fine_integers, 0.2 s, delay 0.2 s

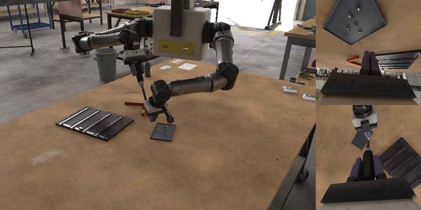R 477 -64 259, 37 45 -81, 77 -64 0, 27. L 569 45 85, -27 -32 -91, 76 -65 0, 2. Base. Camera 1660 472 705, -85 -31 -43, -35 94 2
47676,-6408,25921,-25097,-11688,-8001,2712,56892,4494,8516,26318,12195,-5844,186,0,0,0

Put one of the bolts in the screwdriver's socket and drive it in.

47707,-6402,26065,-25047,-11653,-8171,0,56414,3850,9614,26272,12246,-5891,0,-8,-18,1
